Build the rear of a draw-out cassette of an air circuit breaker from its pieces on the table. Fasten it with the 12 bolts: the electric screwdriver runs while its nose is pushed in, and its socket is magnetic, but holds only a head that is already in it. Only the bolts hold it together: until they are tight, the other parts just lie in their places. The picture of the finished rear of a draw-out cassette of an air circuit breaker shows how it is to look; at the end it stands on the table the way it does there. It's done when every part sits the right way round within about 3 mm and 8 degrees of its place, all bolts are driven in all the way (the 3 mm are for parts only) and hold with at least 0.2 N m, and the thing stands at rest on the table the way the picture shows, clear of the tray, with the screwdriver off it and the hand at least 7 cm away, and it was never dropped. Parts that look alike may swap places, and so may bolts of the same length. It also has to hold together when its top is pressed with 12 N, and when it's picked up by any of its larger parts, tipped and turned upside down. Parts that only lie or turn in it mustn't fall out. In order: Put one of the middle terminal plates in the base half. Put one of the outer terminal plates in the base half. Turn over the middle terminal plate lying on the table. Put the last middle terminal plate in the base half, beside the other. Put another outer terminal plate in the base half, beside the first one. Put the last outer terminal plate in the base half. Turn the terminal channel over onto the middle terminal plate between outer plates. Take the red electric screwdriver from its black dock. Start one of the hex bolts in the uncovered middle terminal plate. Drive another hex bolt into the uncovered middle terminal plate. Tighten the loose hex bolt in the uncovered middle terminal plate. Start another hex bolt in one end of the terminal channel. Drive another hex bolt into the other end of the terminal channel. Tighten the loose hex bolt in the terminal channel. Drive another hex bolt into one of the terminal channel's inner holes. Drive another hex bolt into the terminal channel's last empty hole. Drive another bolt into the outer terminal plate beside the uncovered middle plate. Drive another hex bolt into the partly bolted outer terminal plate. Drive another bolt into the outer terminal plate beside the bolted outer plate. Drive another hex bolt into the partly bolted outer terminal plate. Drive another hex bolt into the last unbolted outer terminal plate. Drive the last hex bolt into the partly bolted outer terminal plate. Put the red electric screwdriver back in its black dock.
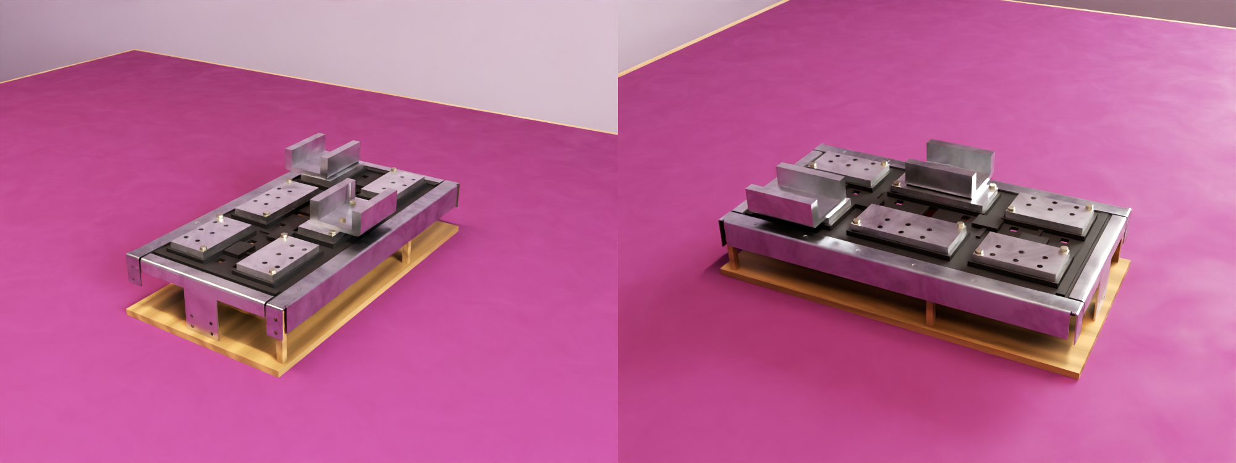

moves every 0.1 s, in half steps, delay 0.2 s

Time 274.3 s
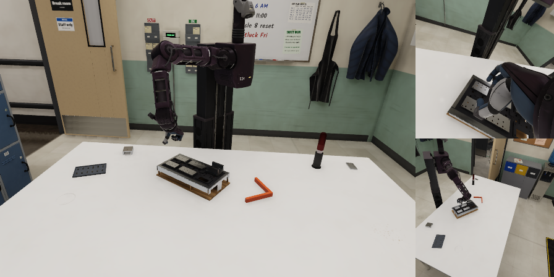C524 R460625511476596516559501581027t513512591i513566591m505537562r492534556l483532550e456532519

R500450502
R500466500
R502482500
R502492501
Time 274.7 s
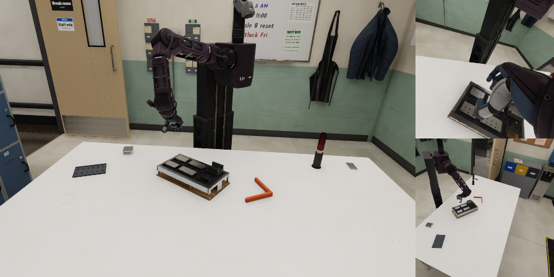C524 R459613511476596517559501580027t513512591i513566591m505537562r492534556l483532550e456521523

hold
hold
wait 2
B501501500
B503503501
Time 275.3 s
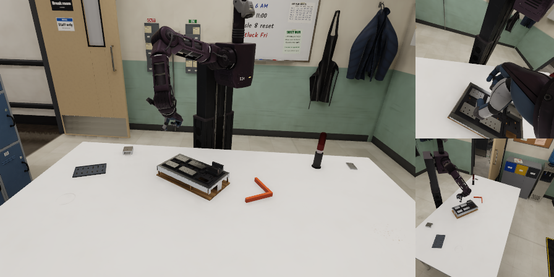C524 R459611512476596517559501580027t513512591i513566591m505537562r492534556l483532550e456519524

B506508502
B510513503
B514517503
B517521504
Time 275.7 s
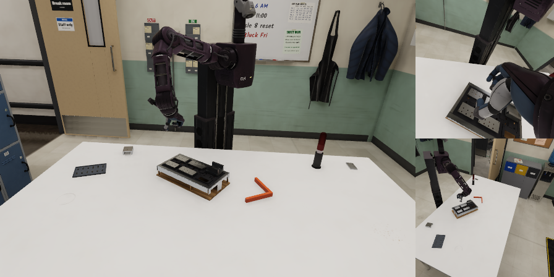C524 R462612511476596517559500581027t513512591i513566591m505537562r492534556l483532550e458519523

B520525506
R502500500 B524530507
B527533507
B530538508
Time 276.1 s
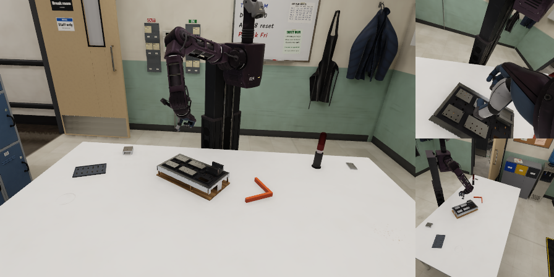C524 R476611511476596517558501581027t513512591i513566591m505537562r492534556l483532550e470519523

B533541509
B535544510
B538547510
B540550511
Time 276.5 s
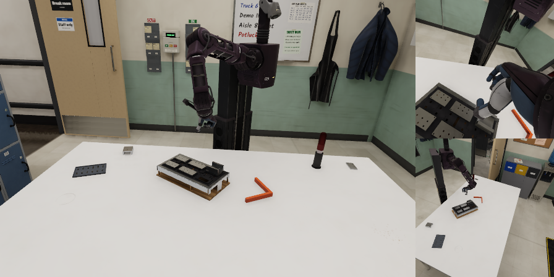C524 R499611511475596516556501583027t513512591i513566591m505537562r492534556l483532550e492519523

B542552511
B543554512
B545556512
B546558513
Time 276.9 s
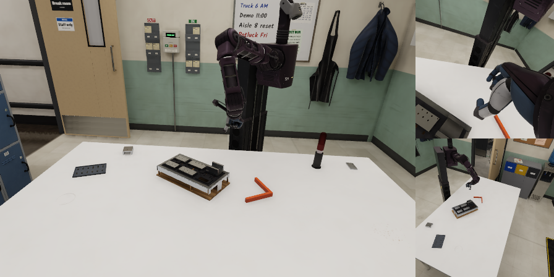C524 R529611512475596515553501585027t513512591i513566591m505537562r492534556l483532550e521519523

B547559513
B547559513
B548560513
B548560513
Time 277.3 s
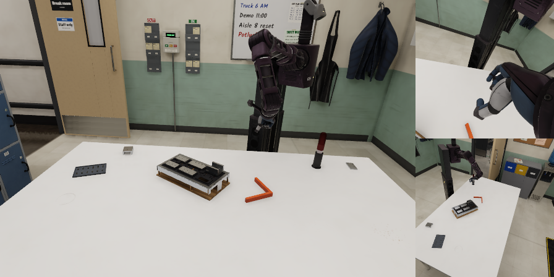C524 R565611513474596514550501587027t513512591i513566591m505537562r492534556l483532550e555519525

B548560513
B547559512
B546558512
B545556512
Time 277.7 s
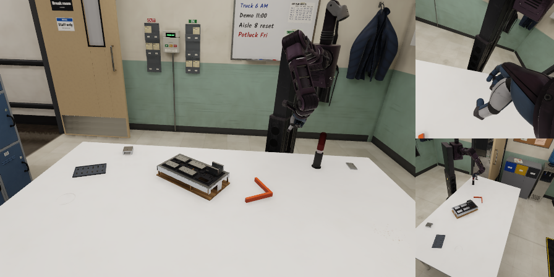C524 R601611517474596513547501588027t513512591i513566591m505537562r492534556l483532550e591519528

B544555512
B542553512
B540551511
B539549511
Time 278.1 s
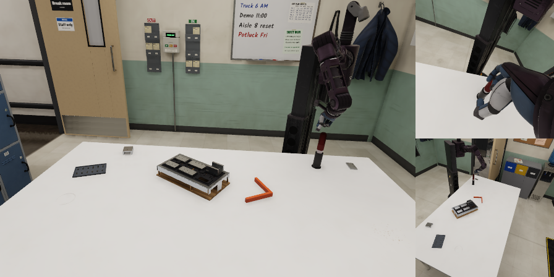C524 R634611521473596512544501590027t513512591i513566591m505537562r492534556l483532550e624519532

B536545510
B534542509
B531538508
B528535508
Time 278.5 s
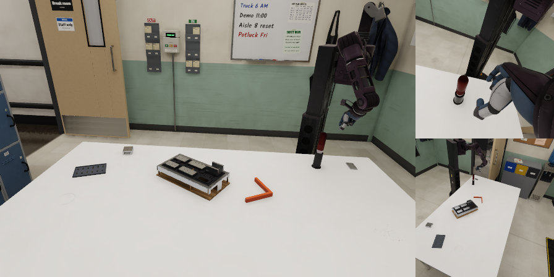C524 R663611526473596511541501591027t513512591i513566591m505537562r492534556l483532550e653519536

B525531507
B522527506
B518523505
B515518504
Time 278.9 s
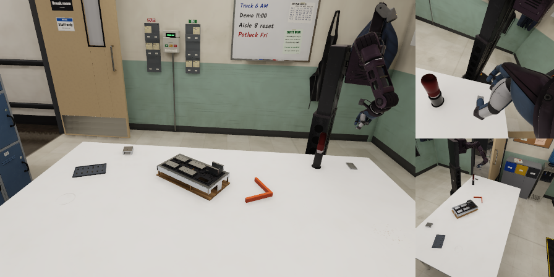C524 R683611530472596511539501592027t513512591i513566591m505537562r492534556l483532550e674519540

B512514503
B508510502
B504505501
hold
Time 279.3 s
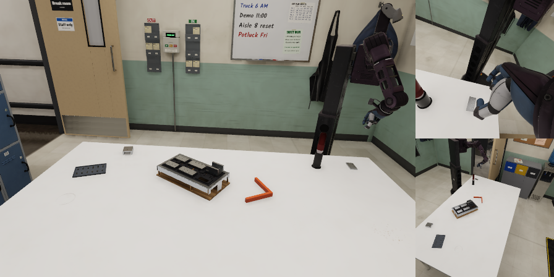C524 R693611532472596511538501593027t513512591i513566591m505537562r492534556l483532550e686519542

hold
hold
hold
hold
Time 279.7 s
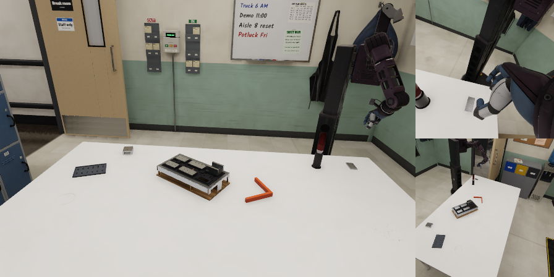C524 R693612532473596511538501593027t513512591i513566591m505537562r492534556l483532550e687519543

hold
hold
hold
hold
hold
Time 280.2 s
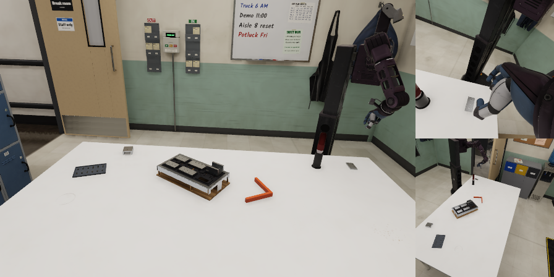C524 R694611532472596511538501593027t513512591i513566591m505537562r492534556l483532550e687519543

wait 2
Rt500499499i499502500
R502502501500502500500t500498500
R502506501498506499500t500499500i500502500
R502514500496512499500
R501520498495518497500
R503526497493524496500
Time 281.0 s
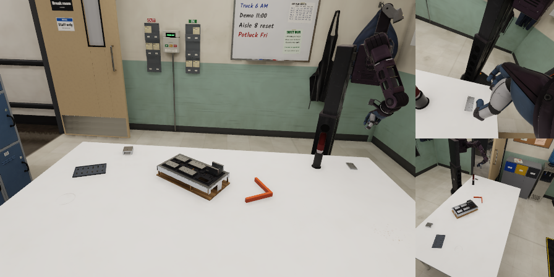C524 R694612532473596510540501592030t513510591i513569591m505537562r492534556l483532550e687519543

R503532495493528496500
R503536495491532496500
R505540497490534494500
R508542498488536493500
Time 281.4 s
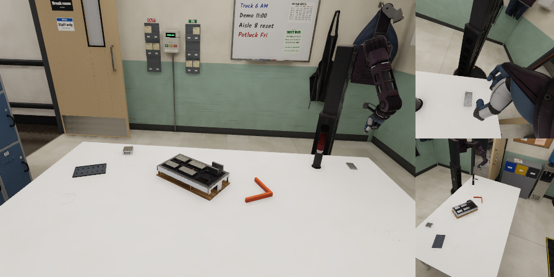C524 R694618531478597511556504583030t513510591i513569591m505537562r492534556l483532550e686522542

R505544495488538493500
R503544495488538495500
R503542495490536494500
R505540497490536494500
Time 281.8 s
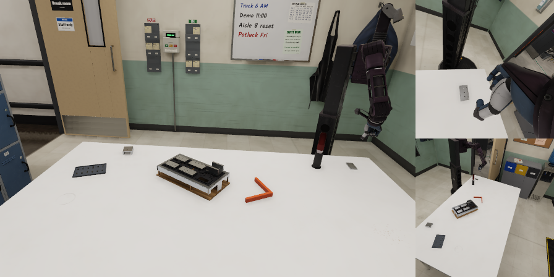C524 R695627529485598508576506565030t513510591i513569591m505537562r492534556l483532550e685526542

R505538497488536495500
R507540494488536495500
R507542494488536495500
R505544495488536495500
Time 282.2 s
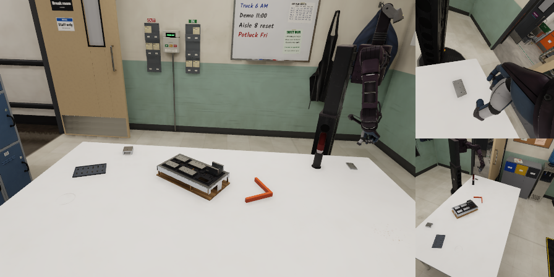C524 R696636528490599505590507543030t513510591i513569591m505537562r492534556l483532550e684531542

R505542497488536495500
R506542499488538495500
R507540496488538495500
R505540495490536494500
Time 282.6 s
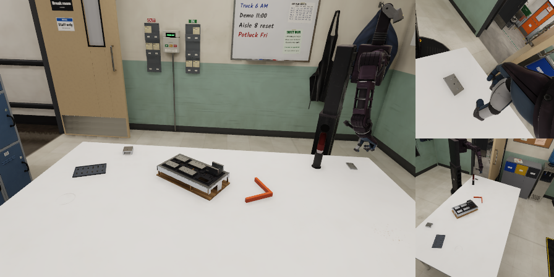C524 R697645526495600499598505519030t513510591i513569591m505537562r492534556l483532550e684537541

R504538493490534494500
R503534495491530496500
R501528496491524496500
R501520498493518497500
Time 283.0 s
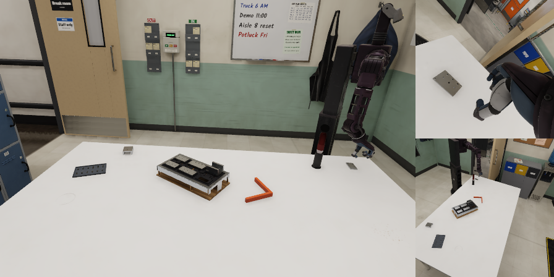C524 R697653524498600493600501494030t513510591i513569591m505537562r492534556l483532550e686545540

R504514499496514499500
R504508501
hold
hold
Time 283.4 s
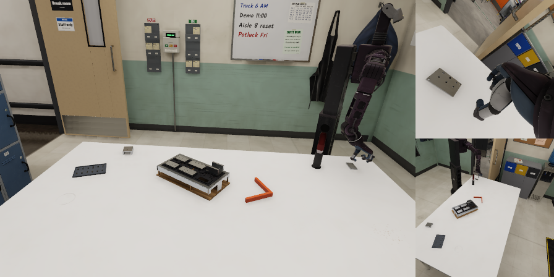C524 R697657524499599490598499482030t513510591i513569591m505537562r492534556l483532550e688550539

hold
hold
hold
hold
R502500501
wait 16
R503500505502500500500
R502502510506500499500
R502506516512500497500
R501510522518498498500
R503514528524498496500
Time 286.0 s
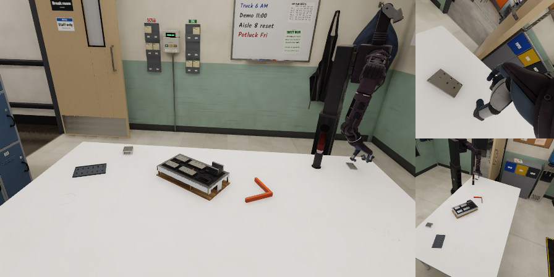C524 R698658525499600491598499481030t513510591i513569591m505537562r492534556l483532550e688550538

R503518532530498495500
R505522538534496494500
R504526544535496494500e515550503
R504524542534496496500
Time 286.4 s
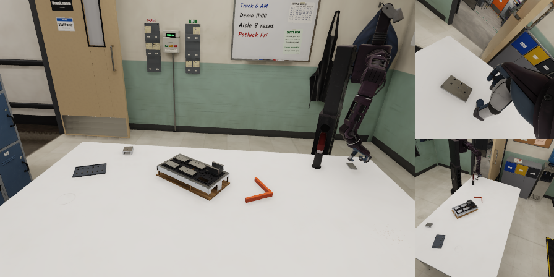C524 R698661530502600507598499482030t513510591i513569591m505537562r492534556l483532550e690555538

R502522536528496497500
R502522524522498497500
R502522516514498497500
R502522508508500498500
